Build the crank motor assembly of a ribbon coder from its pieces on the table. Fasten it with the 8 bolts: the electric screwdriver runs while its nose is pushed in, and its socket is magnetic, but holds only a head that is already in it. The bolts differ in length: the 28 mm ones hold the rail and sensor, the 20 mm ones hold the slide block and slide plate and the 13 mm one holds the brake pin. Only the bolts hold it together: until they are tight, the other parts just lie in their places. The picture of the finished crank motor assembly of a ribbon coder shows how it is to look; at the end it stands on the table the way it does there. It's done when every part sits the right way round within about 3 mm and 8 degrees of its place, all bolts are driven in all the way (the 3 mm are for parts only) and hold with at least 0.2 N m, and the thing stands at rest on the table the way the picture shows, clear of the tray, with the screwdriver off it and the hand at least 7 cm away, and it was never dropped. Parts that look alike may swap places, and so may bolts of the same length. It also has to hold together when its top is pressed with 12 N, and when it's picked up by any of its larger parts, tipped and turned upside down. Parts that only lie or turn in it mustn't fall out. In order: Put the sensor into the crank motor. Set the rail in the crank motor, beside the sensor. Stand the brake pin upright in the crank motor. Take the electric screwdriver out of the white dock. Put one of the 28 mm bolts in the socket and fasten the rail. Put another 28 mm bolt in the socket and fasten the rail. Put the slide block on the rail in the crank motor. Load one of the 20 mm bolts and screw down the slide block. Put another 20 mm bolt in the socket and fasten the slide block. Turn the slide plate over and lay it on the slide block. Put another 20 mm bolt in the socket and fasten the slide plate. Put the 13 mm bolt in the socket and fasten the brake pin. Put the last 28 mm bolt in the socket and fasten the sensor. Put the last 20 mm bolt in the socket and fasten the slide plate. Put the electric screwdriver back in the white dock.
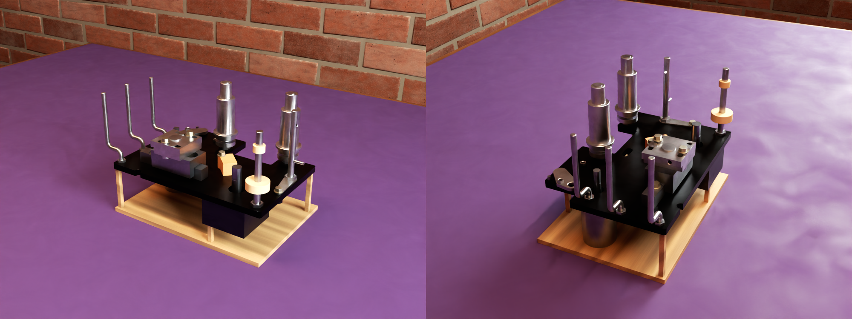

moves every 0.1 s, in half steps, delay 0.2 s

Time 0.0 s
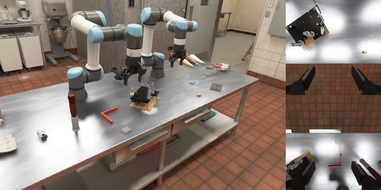C528 R495616502499600500422500438085 L569620592500600500578500562085

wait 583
R500500500500500500490 L500500500500500500486
R485500491 L510510504503500501500
R465502478 L524524511505502502500
R444502465503498501500 L542540517509504505500
R427502455503496503500 L557552521510506509500
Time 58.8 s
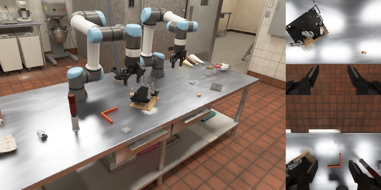C528 R492616499499600500422500438075 L571622593499600502579499562071

R413500450 L566562526513506510500
R406498449502498504500 L568566532515506509500
R405496449502498504500 L568568532515506509500
R406500449503498503500 L568568527514506507500
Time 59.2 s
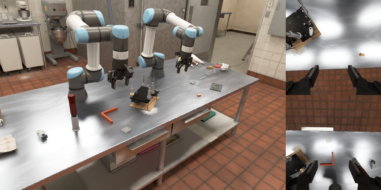C528 R476616490498600502423500436075 L583633598493599510581500558071

R406502447503496503500 L568568527514506507500
R406506449502496504500 L566566528514506507500
R405512456502498504500 L568566527515506509500
R406522462502498504500 L570566527515506509500
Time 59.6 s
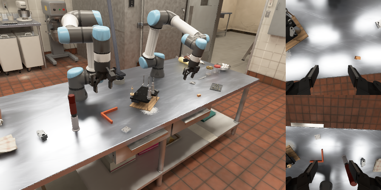C528 R453616478496600505425500434075 L600650606486597522584499554071

R403534467502498506500 L573566528514506507500
R407540476502498504500 L569562529514506507500
R409552486502496504500 L567562530514506507500
R413560494502496504500 L564562527514506507500
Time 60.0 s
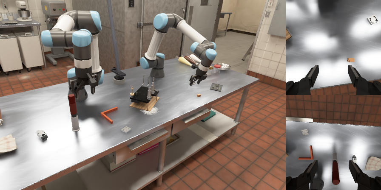C528 R432623471494600507426500433075 L615664612481592533586500550071

R418568500502498504500 L555554522513506505500
R420574506502498504500 L548546521510504504500
R424574511502496504500 L536530513506504504500
R425574512502496504500 L524522510505502502500
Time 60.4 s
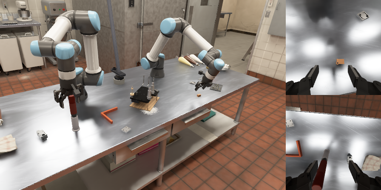C528 R413638470493599508427501431075 L628676617477588542588500547071

R426570510502498504500 L512512503
R425572508502498504500
R422574511502498504500
R423574513502496504500
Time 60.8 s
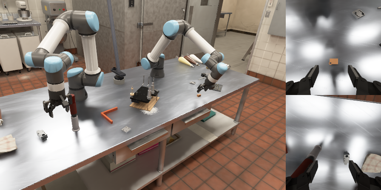C528 R397654472491599510429501430075 L631680619477586545589500546071

R424572515502496504500
R426568514502498504500
R431560512502498504500
R443552509502498504500
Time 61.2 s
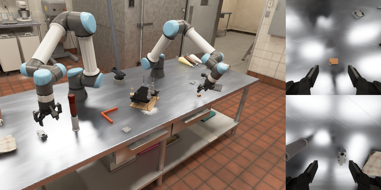C528 R380669476489599512431501428075 L631680619477586545589500546071

R460536504
R474524500
R487512499
R496504502501498502500
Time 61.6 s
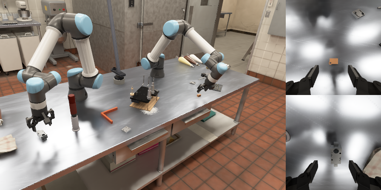C528 R371678477488598513431501427075 L631679619477587545589500546071

R500500500
hold
hold
hold
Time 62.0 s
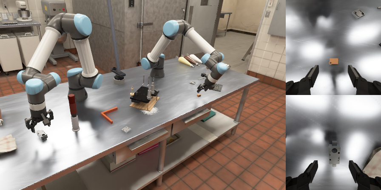C528 R370679477487598513432501427075 L631679618477586545589500546071

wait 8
L499508503500500500475
L496524510
L493536514
L494536511
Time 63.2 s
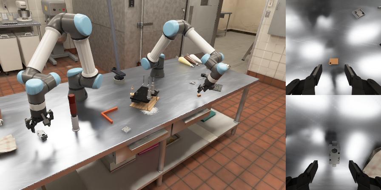C528 R370679477487598513432501427075 L631682620477586545589500546046

L496530510
L499520507
L500514504
L499508503
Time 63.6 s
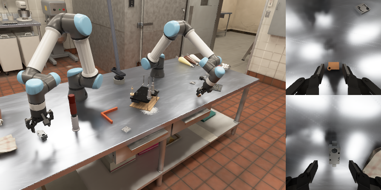C528 R370679477487598513432501427075 L630688622477586545589500546046

L498506501
hold
L500502500
hold
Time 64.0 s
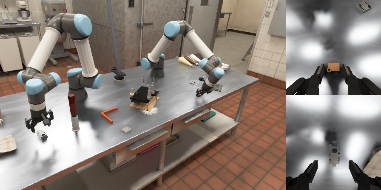C528 R370679477487598513432501427075 L630690622477586545589500546046

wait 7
L500500500498502501460
L500500500498502501460
L500500500500500500460
L500502500500500500490
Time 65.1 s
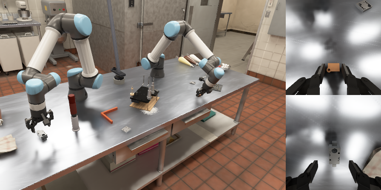C528 R370679477487598513432501427075 L630690622477587544589500545031

L500500500500500500490
L500500500500500500490
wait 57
L498492501
L496474502
L494454502
L489442505498506501500
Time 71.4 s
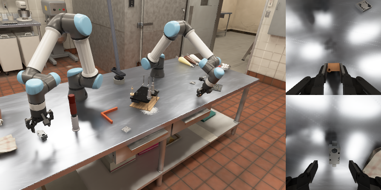C528 R370679477487598513432501427075 L629689622477587544589500545029

L481440506496514502500
L476442510493522503500
L472446512491530504500
L468450511490534502500
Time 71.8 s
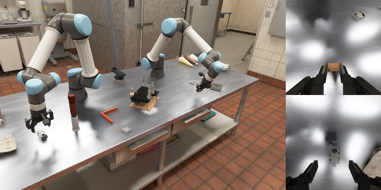C528 R370679477487598513432501427075 L626676623480588543592502539029

L464452513490534502500
L464452513491534504500
L465452510491534504500
L467454510490534502500
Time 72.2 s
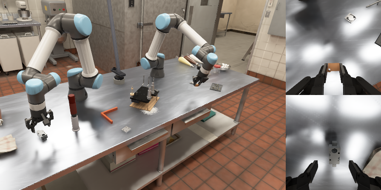C528 R370679477487598513432501427075 L619665626489591540599506514029

L466454512490534502500
L462454514493534503500
L462454512493536503500
L463456511493536503500
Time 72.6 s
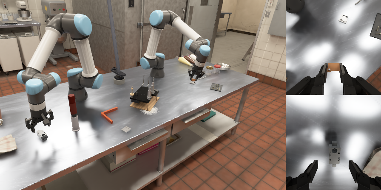C528 R370679477487598513432501427075 L611655629497594535599508487029

L461458510492534501500
L455460506494534501500
L451464503494536501500
L449468502494536502500
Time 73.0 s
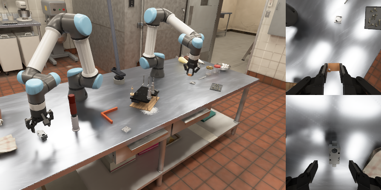C528 R370679477487598513432501427075 L604647631503595530593508464029

L447472503494534502500
L446474501494534501500
L445476497494536501500
L443480494494536501500
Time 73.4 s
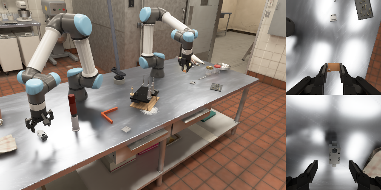C528 R370679477487598513432501427075 L593639631510597524579507440029

L444484491496534500500
L441488490496536500500
L441492488494536501500
L442496486493534499500
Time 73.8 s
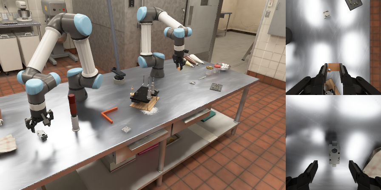C528 R370679477487598513432501427075 L579635630517597515557503418029

L443498483495534498500
L442498481495536498500
L442498481496536500500
L443500483497536497500
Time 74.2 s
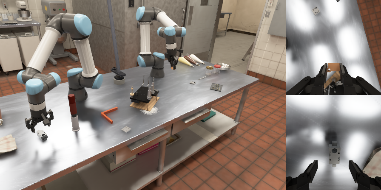C528 R370679477487598513432501427075 L567634627521598507537499407029

L443500483497536497500
L441502479495536498500
L442506477495536498500
L444510476496536495500
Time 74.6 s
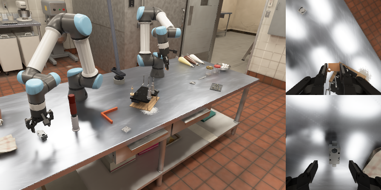C528 R370679477487598513432501427075 L553634623524597498506496400029

L446512475496534495500
L447514473496534495500
L450518469494536496500
L453522466493536494500
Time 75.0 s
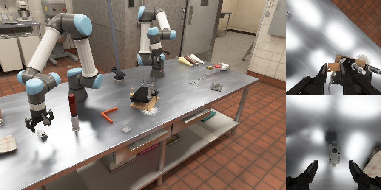C528 R370679477487598513432501427075 L540636617526596488479494402029

L457526464495536493500
L458530463495536493500
L462532462495536493500
L466534460495534493500
